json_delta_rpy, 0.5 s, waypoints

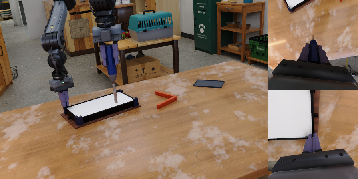R 487 -12 61, 1 1 -100, 99 16 1, 5. L 400 339 306, 0 1 -100, -83 56 0, 30. Base. Camera 867 1295 583, -47 -81 -35, -84 53 -10

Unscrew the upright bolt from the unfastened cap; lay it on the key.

{"right": {"position": {"x": -0.5, "y": 0.1, "z": 0.0}, "rotation": {"roll": -0.5, "pitch": -0.3, "yaw": 36.6}, "grip": 0.06}, "left": {"position": {"x": 0.4, "y": 0.3, "z": 1.1}, "grip": 0.00}}
